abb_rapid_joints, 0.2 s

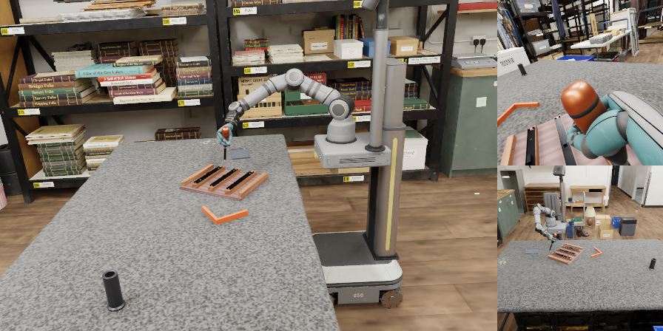R joints 28 55 39 74 37 45 -29, 598 152 157, -30 75 -58, 94 32 -8, 0, tips 13 33 102, 17 38 104, 4 34 101. Torso joints 496. Base. Camera 463 1945 743, 2 -93 -36, -100 0 -6
MoveAbsJ [27.7,55.4,38.9,74.3,36.7,45.2,-29.0], vmax, fine, tool0;
g_MoveTo 0.0;
Set_thumb [12.7,33.1,102.4];
Set_index [17.2,38.3,103.8];
Set_middle [3.7,34.1,100.9];
Set_torso [496.2];
Set_base [0.0,0.0,0.0];

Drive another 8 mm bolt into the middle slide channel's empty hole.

MoveAbsJ [25.3,58.0,41.9,73.6,41.2,40.5,-27.0], vmax, fine, tool0;
Set_thumb [18.5,52.2,94.4];
Set_index [15.2,16.0,89.6];
Set_middle [3.8,32.2,100.1];
Set_base [0.1,0.2,0.0];
